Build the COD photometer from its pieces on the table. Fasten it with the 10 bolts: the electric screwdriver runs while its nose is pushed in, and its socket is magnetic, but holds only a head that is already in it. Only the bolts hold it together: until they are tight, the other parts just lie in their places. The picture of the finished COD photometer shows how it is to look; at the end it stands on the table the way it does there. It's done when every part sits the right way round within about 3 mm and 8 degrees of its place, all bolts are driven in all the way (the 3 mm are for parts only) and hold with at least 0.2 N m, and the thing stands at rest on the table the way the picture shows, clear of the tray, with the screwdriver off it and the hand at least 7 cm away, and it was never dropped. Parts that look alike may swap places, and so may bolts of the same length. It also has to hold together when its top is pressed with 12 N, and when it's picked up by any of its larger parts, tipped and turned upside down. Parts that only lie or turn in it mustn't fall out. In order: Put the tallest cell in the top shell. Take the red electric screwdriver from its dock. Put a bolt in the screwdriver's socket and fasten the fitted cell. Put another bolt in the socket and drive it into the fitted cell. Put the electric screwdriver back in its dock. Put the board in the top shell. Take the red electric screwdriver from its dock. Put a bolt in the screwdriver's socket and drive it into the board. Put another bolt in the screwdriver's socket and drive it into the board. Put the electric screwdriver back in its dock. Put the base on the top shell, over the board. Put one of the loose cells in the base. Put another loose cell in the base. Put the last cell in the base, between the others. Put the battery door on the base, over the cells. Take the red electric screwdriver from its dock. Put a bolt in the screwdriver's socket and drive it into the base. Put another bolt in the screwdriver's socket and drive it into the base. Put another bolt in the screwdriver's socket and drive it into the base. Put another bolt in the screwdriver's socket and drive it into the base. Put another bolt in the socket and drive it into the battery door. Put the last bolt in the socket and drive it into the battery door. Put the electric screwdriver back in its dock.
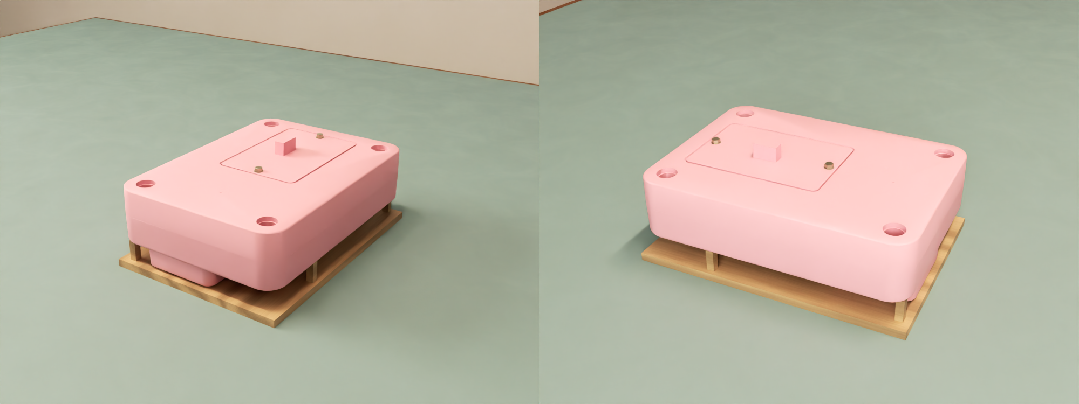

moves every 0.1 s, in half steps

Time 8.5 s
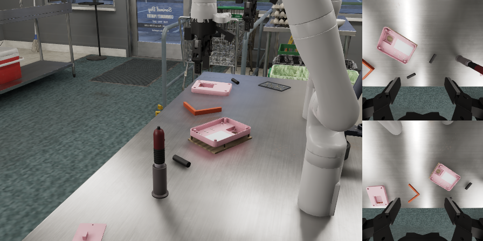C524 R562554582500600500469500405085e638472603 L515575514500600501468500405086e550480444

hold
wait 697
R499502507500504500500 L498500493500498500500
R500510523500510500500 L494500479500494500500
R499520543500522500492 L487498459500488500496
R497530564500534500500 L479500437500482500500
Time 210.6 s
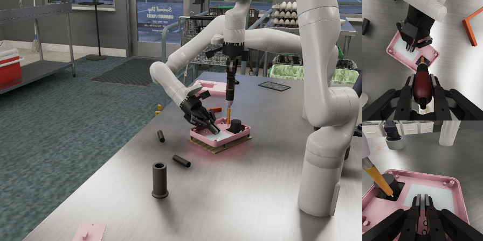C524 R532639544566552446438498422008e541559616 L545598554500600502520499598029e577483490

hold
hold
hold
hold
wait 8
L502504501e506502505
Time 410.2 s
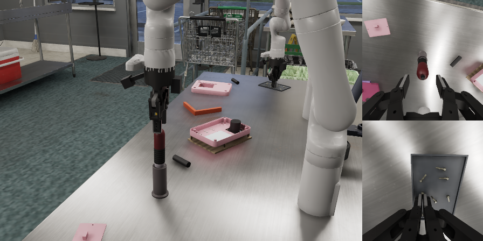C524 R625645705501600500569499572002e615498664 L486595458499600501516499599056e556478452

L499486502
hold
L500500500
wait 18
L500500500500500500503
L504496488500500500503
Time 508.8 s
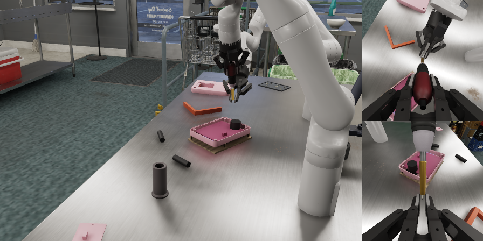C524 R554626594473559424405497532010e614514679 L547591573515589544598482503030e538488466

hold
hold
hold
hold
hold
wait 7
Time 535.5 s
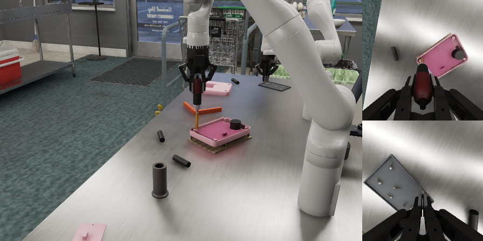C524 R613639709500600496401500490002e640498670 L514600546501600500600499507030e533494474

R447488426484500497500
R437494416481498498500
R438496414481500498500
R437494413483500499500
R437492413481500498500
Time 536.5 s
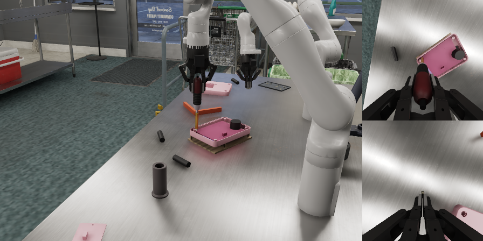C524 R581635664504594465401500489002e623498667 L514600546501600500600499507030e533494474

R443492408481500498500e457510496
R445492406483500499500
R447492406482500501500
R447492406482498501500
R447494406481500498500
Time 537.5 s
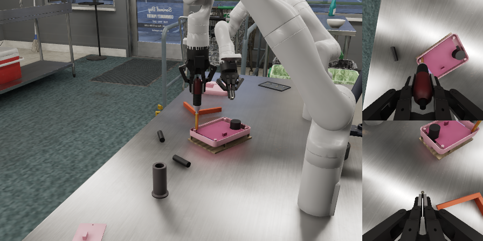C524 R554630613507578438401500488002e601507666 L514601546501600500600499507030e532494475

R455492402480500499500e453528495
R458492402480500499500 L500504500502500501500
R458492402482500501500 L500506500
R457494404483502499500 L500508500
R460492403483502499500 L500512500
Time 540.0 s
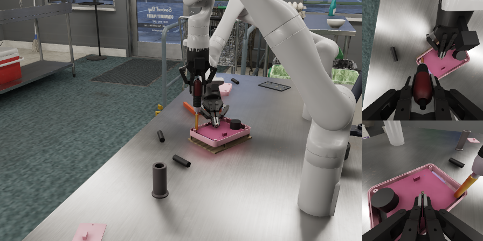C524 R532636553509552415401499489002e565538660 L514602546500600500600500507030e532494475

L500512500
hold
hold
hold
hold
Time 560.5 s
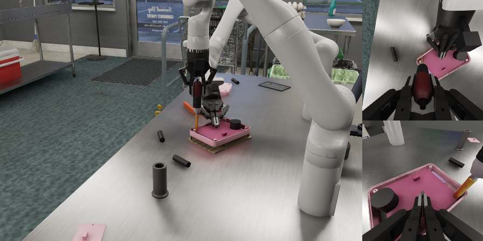C524 R532636553509553415401498489002e565538660 L514603546500600500600500507030e532495475

L501484498
L501478498
L500466500
L499462502
R502502504 L500466500
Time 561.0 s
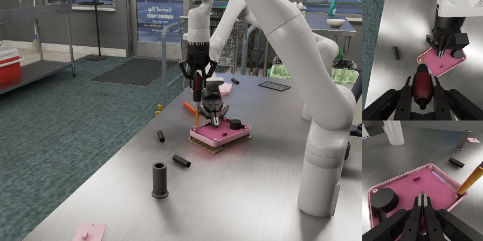C524 R532636553509553415401498489002e565538660 L514597546500600501600500507030e534493474

R500490513 L500468500e501498493
R498474524500502500500 L502468501
R494460536502508501500 L502472504503500500500
R495458550504514498500 L504474514510500498500
R495458570506524499500 L511476524519500492500
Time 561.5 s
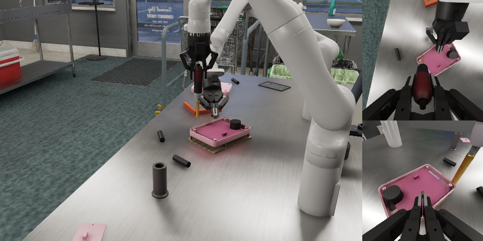C524 R532630560504554416400499494002e572530663 L515589547501600504600499507030e535491471

R491464588506530499500e580438534 L518480538532500490500
R490480595506534499500 L524480550543500486500
R491498593506534499500 L527478555548500485500
R495514583506532499500 L524480550544500487500
R496520569504526501500 L520490542533500491500
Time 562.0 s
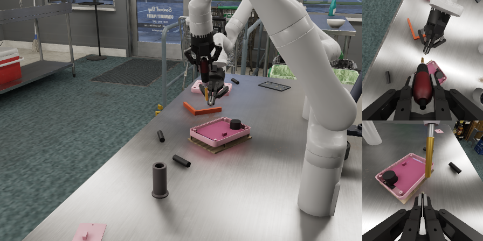C524 R530626584481559421403499523002e591520673 L521585560511592537599486504030e533490457

R498518547503516500500 L512514533518500494500
R499514530501510498500 L508532525
L506536518
R499502504 L506524512
L503510505
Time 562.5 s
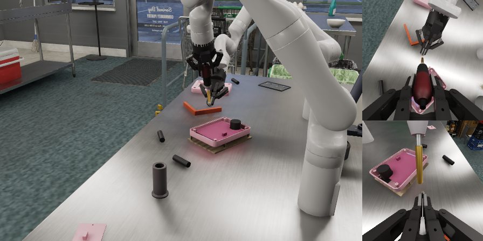C524 R529629591474560424405499532002e596522677 L523591566514589544599483503030e529493459

R498500499502500501500
hold
L500498500
hold
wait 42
R501500498499500502500
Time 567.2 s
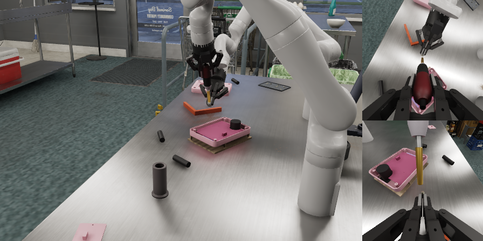C524 R529629591474560424405498532002e596522677 L523591566514589544599483503030e529493459

R502498491500494510500
R503496487502490520500
R501494486505488522500
R498492490506490521500
R497492495506490518500
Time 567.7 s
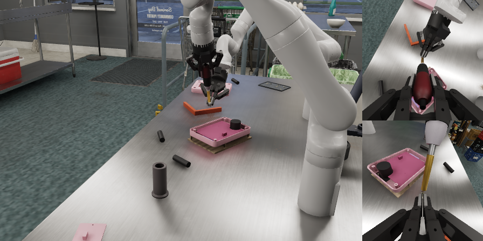C524 R529628588471558424404482523002e598525680 L523591566514589544599483503030e529493459

R497492497506492515500
R497492497502496510500
hold
R497496500
L500500500500504503500
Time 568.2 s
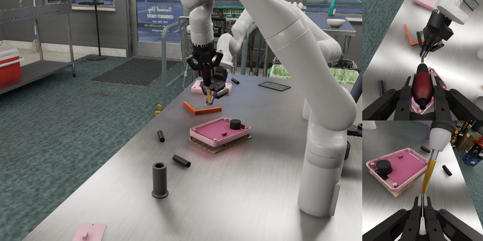C524 R529626588469558424405476520002e599525681 L523591566514589544599483503030e529493459

R496496499498500499500 L498500499504526514500
R498498499498502496500 L498500499507548523500
R498498499 L498500499509560528500e460530486
R500498500500502497500 L499500502509562528500
R499500502 L499502502510558526500e459534487
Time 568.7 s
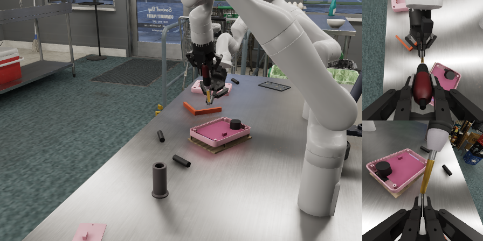C524 R528626588470558424405479521002e599524680 L523591566514589544591507459030e523497457

R498500499497502497500 L500502500504520508500e488510498
R498500499497502497500 L501500498495472483500e531476512
R500498500497502495500 L503498500490442471500e564454529
R500498500498504493500 L506498502488434470500e574452536
R500498500498504493500 L504498501488434470500e574456539
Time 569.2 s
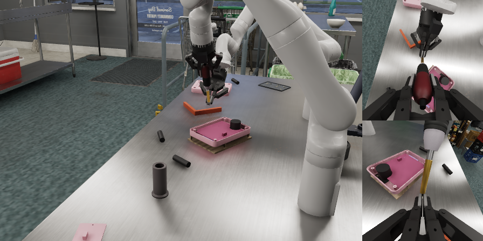C524 R528626588471557424404483524002e598524680 L523591566514588545599490490030e531492460

R501498498499504492500 L503498500488432467500e571464542
R501498498496506489500 L503500500488428464500e572468545
R501498498496506489500 L503498500488426464500e572472548
R503500500496506489500 L503500500486426466500e568480547
R501498498498504490500 L504498501486428466500e563484546
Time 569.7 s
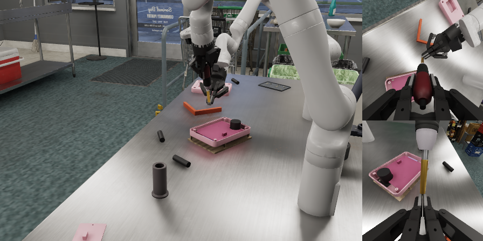C524 R529626587472558423405493529001e597523678 L523591566513589544576462553030e548484470

R503498500496504492500 L502498501489440473500e553490540
R500498500498504493500 L500498500494472488500
R501500498498502496500 L500500500500504503500
R500498500 L498500499504522511500
L498500499503526513500
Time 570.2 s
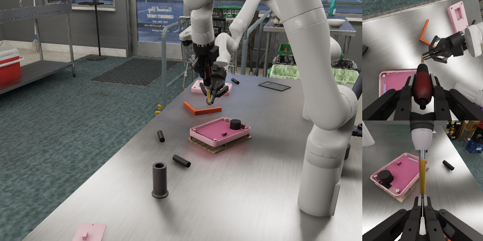C524 R529626587473558423405497531002e596521677 L524590566513589544569460560030e554483474

hold
L498502499
L498502499500500500500
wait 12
R500500500500500500514
R500500500500500500504
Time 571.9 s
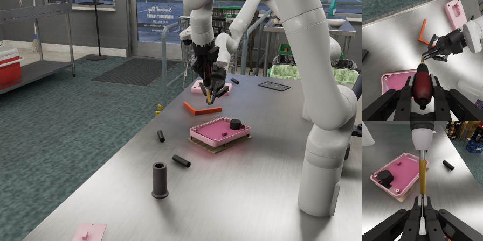C524 R529626587473558423405497531002e596521677 L523591566513589544572461557030e553483474

hold
hold
hold
hold
hold
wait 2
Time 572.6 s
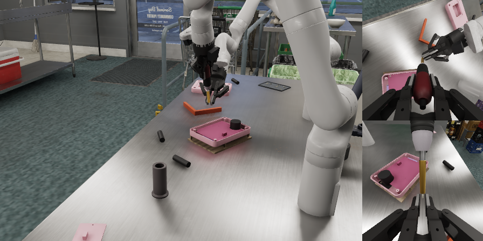C524 R529626587473558423405497531010e596521677 L523591566513589544572461557030e553483474

hold
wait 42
R502496504 L500492497
R506488515 L499482492
R510478529 L504474485499500502500
R513472538 L516476480493500502500
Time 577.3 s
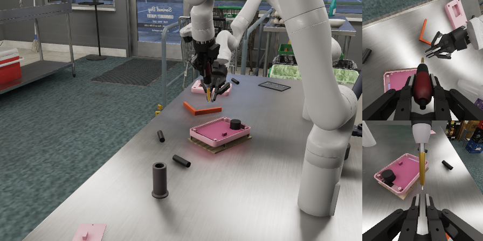C524 R531623591473558423405497531010e599519677 L524587564512589543572462558030e555482473

R513472538 L539486475486502504500
R512478530 L559496465478500508500
R506486518 L577502459472500509500
R501494508 L586504457470500509500
L586504457468500510500
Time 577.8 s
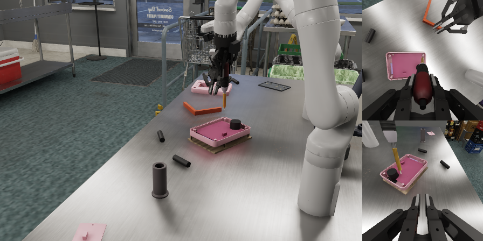C524 R532619597473558423405497531010e605515676 L539587555507596525574478563030e567478472

L589506456468500510500
L584506460470500509500
L569508466474500507500
L547514476482500506500
L522528489490502502500
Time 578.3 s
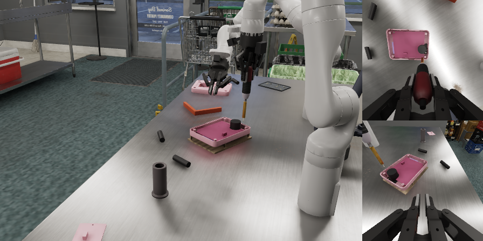C524 R532619597473558423405497531010e605515676 L559590546499600502575500566030e576477474

L505536497
L500532500
L502522501
hold
hold
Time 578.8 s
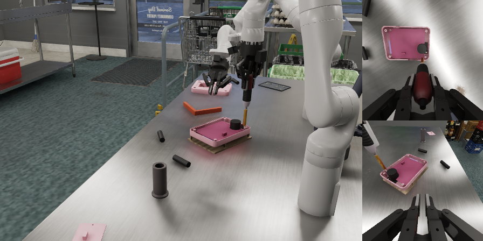C524 R532619597473558423405497531010e605515676 L559596546499600501576500565030e575479478

L500498500
hold
hold
hold
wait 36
L500502500
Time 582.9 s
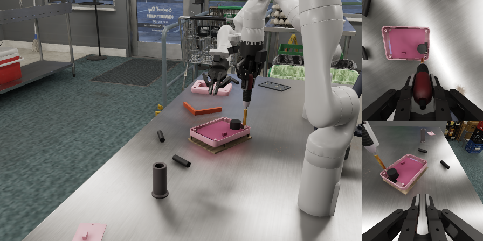C524 R532619597473558423405497531010e605515676 L559596546499600501576500566030e575479478

L500506500
L501508498
L500506500
hold
L500500500
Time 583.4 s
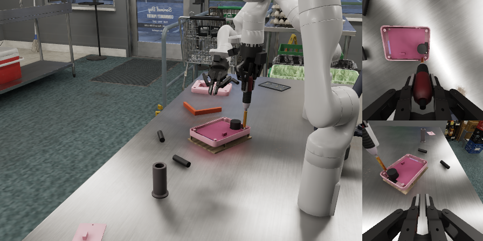C524 R532619597473558423405497531010e605515676 L559598546499600501576500566030e575479479

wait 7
L500500500
L500502500
L501504498
L501504498
L500502500
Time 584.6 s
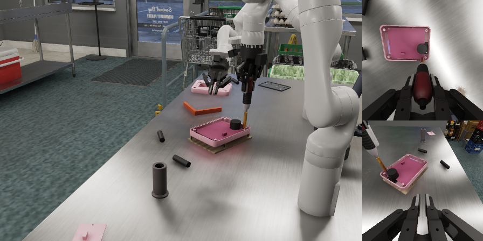C524 R532619597473558423405497531010e605515676 L559599546499600501576500566030e575479479

L499502502
L499502502
L500502500
L500502500
L500502500
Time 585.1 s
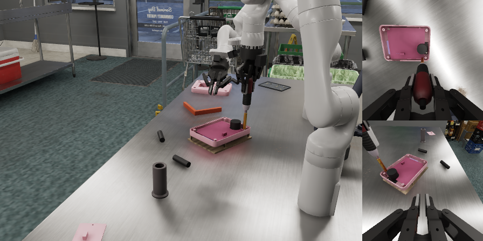C524 R532619597473558423405497531010e605515676 L559600546499600501576500566030e574479479

hold
hold
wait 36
R499504489503494500500 L500500500
R496508473507488498503 L500502500
R493516451510476498503e435488450 L500504500
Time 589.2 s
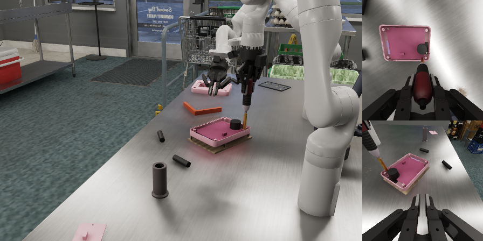C524 R532620594477560423404497527010e602514674 L559600546499600501576500566030e574479480

R490522436514468499503 L500504500
R490526420515460497503
R491528413515458497496 L500502500
R494528418513464497500 L500504500
R498524426510476498500 L500506500
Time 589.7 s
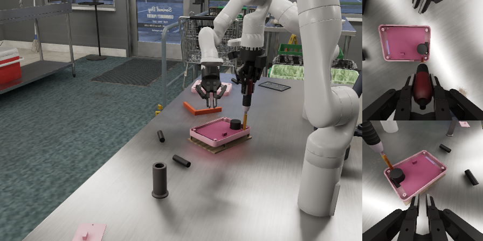C524 R530626574503568427400498494007e578515656 L559601546499600501576500565030e574479480

R500522436506488499500 L500508500
R506520435 L500510500
R508518439 L500512500
R506516438500500500500 L500512500
R507518441
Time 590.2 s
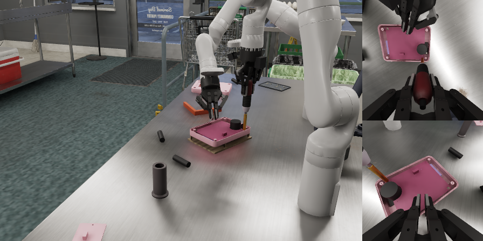C524 R531631557507570429401499488008e569518646 L559601546499600500576500566030e574480481

R507518441 L498510499
R506516451
R506512461 L500510500
R502510478 L501510498
R500508490
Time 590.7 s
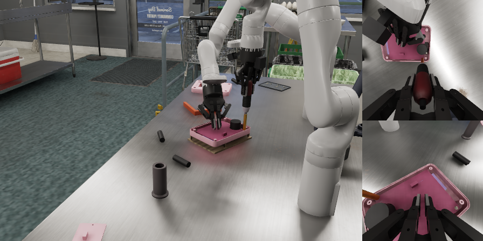C524 R532635546508570429401499488008e564521641 L559602546499600500576500566030e574480481

R497510500
R500510500 L500510500
hold
hold
hold
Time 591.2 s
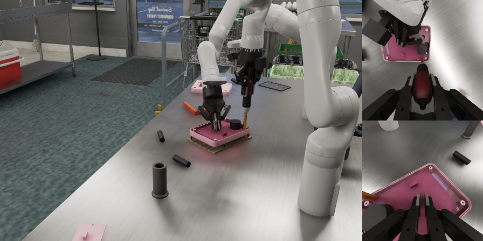C524 R532636546507570429401499489008e563522641 L559602546499600500576500566030e574480481

R500506500
hold
hold
hold
hold
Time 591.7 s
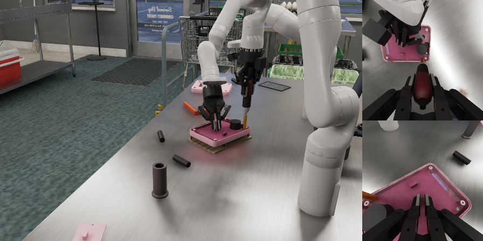C524 R532636546507570429401499489008e563522641 L559602546499600500576500566030e574480481

L498510499
hold
hold
L500510500
hold
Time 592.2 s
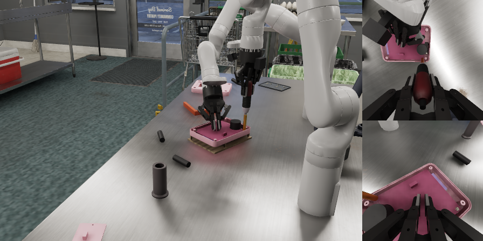C524 R532636546507570429401499489008e563522641 L559602546500600501576500566030e574480481

hold
L501510498
hold
L500510500
hold
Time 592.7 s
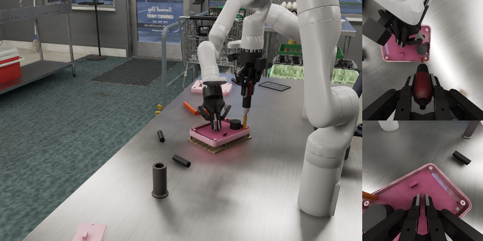C524 R532636546507570429401499489008e563522641 L559602546499600501576500565030e574480481

hold
L498510499
hold
hold
L501510498
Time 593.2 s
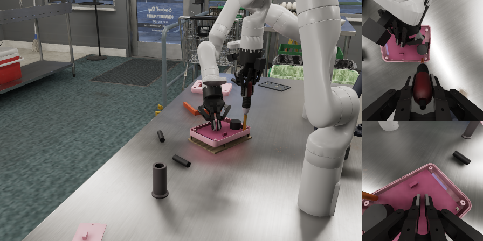C524 R532636546507570429401499489008e563522641 L559602546500600500576500566030e574480481

hold
L500510500
hold
hold
hold
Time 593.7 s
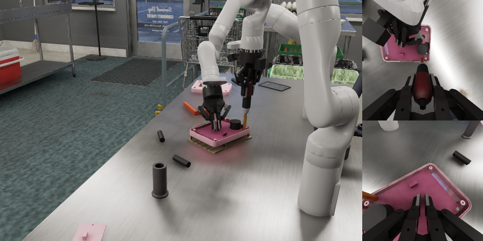C524 R532636546507570429401499489008e563522641 L559603546500600500576500565030e574480481

L500510497
hold
L498510499
L500510500
hold
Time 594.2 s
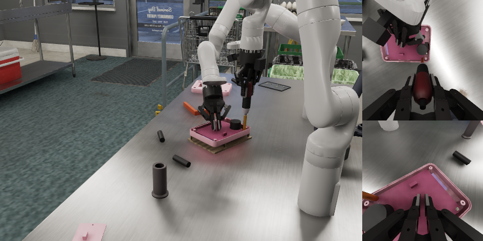C524 R532636546507570429401499489008e563522641 L559603546500600501575500566030e573480481

hold
hold
hold
hold
hold
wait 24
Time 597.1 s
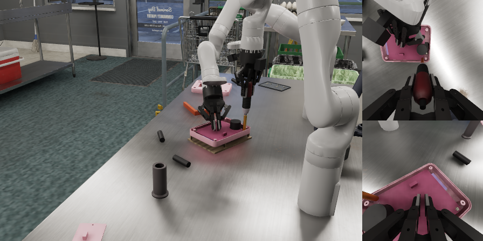C524 R532636546507570429401499489008e563522641 L559603546499600501576500566030e574480481

hold
hold
hold
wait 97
L500504500
L500490500
